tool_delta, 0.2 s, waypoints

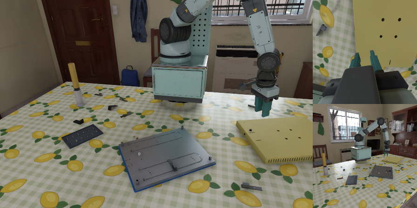R 418 431 729, 13 99 7, 25 3 -97, 32. Camera 1282, -2 46 89, 100 4 0

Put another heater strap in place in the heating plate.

R534461510503502479500
